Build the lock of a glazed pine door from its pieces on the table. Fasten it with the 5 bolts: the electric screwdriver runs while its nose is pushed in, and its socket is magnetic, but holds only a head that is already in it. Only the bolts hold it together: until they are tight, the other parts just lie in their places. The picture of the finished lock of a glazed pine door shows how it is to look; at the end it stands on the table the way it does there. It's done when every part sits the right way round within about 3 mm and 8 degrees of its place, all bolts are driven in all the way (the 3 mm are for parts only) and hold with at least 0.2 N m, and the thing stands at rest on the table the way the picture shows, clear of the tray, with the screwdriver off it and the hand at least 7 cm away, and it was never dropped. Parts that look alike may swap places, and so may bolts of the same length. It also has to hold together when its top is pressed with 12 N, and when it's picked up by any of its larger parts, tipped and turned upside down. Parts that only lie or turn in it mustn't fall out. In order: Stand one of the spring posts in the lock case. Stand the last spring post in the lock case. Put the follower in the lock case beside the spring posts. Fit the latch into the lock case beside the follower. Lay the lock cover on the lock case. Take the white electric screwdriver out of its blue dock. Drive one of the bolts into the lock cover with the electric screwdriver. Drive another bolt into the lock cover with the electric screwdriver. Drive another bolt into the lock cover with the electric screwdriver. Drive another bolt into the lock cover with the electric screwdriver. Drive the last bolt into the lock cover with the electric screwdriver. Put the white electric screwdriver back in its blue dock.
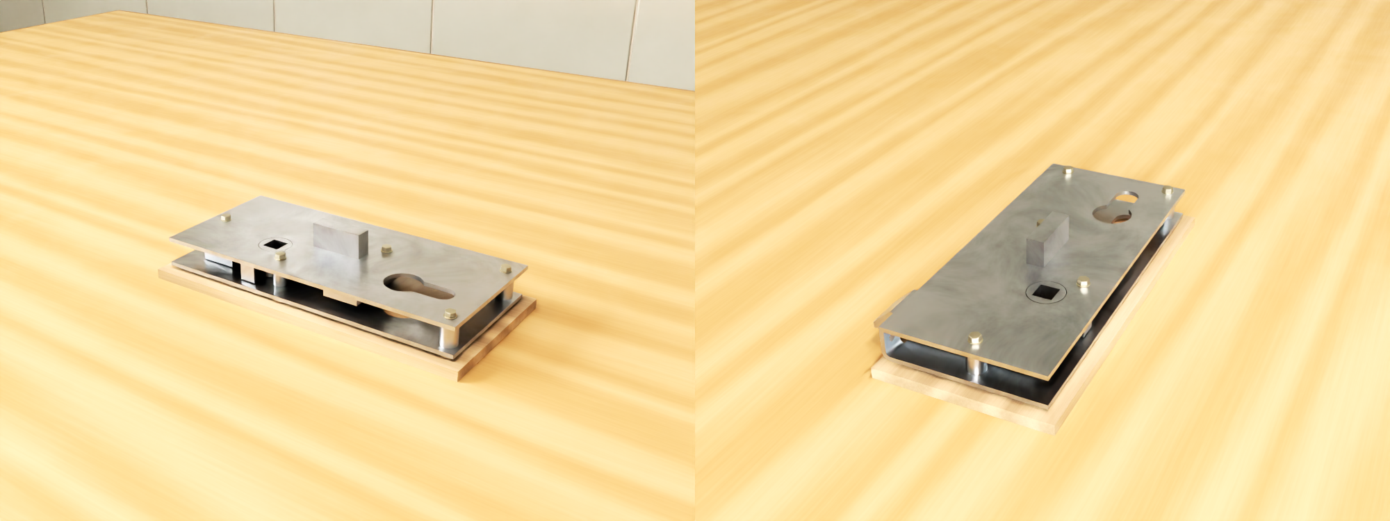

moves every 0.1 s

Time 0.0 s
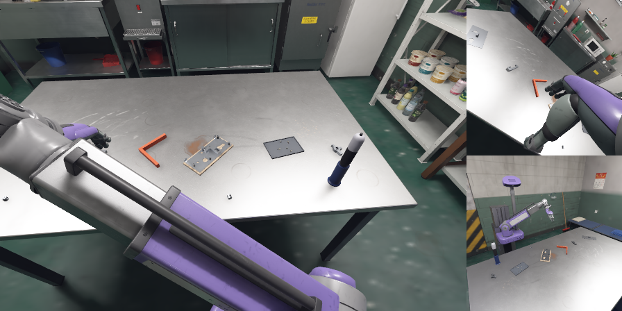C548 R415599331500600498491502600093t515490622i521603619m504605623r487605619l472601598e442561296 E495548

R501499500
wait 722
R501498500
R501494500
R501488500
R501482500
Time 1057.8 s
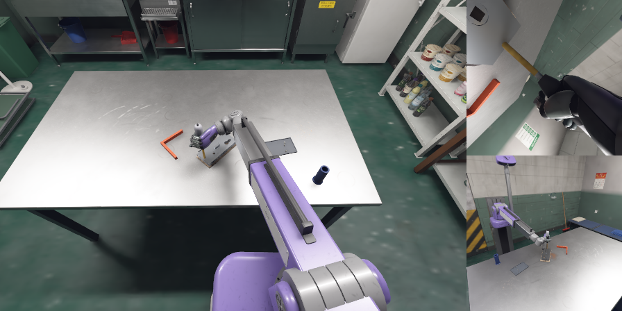C555 R452684403403511522480517404000t536565602i519531573m505529574r492526569l480527569e511662394 E501555

R501502500
Rt499505497
R501503499
Rm500500499
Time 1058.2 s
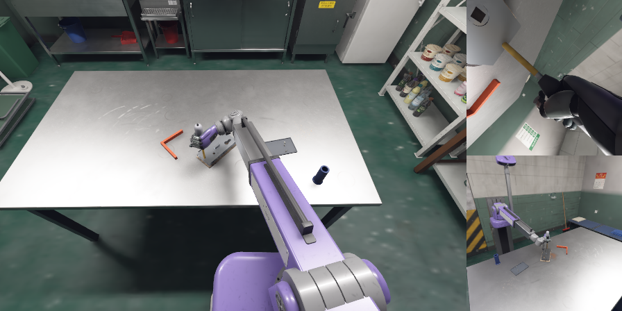C555 R452685403403511522480517403000t536565602i519531573m506528574r492526569l480527569e511662394 E501555

hold
hold
R500502500
hold
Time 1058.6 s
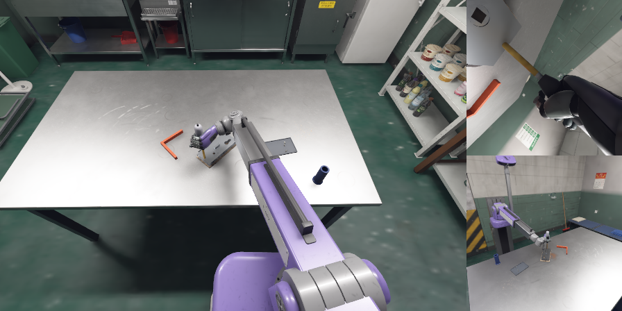C555 R452685403403511522480518404000t536565602i519531573m506528574r492526569l480527569e511662394 E501555

Rm500501499
hold
hold
R500503500
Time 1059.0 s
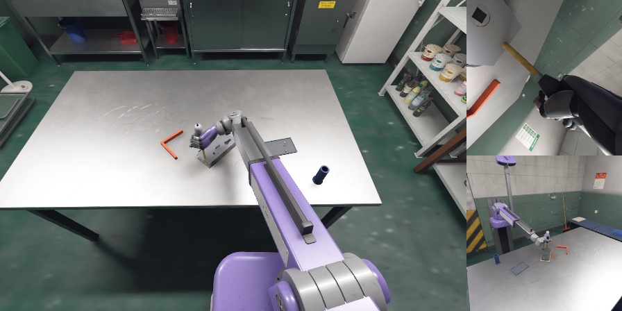C555 R452685403403511521481517403000t536565601i519532573m506529574r492526569l480527569e511662394 E501555

hold
hold
Rm499500500
Rt498505498
hold
hold
hold
hold
Rm501500500
hold
Rt497506496i501499492
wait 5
Rm500499499
Rt498505497
hold
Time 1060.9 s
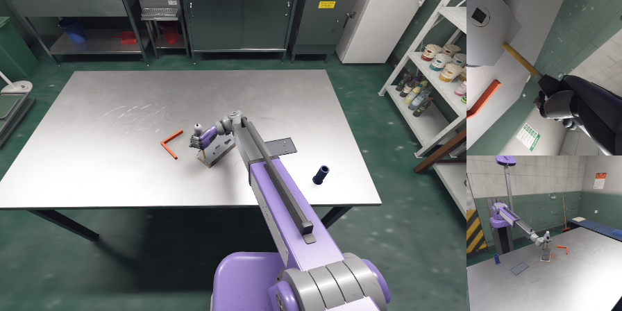C555 R452685403403512522481518403000t536565602i519532574m506528574r492526569l480527569e511662394 E501555

hold
R501501499
R501500499501499503500
R502498498500497503500
R502496498500497503500
R502495498500497502500m500501500
